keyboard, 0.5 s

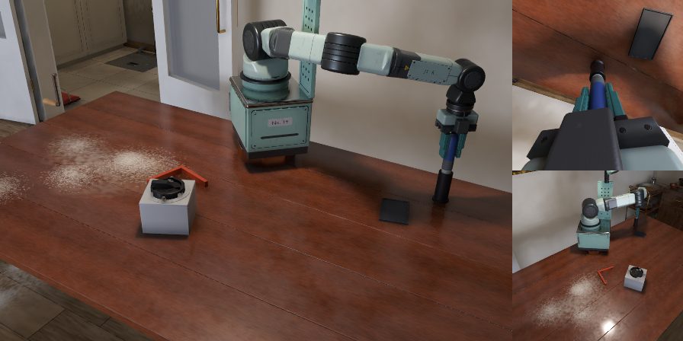R 545 666 1296, 0 100 0, -100 0 -7, 29. Camera 820, 0 49 87, 100 -1 0

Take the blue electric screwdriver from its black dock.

> a2 r54 x29
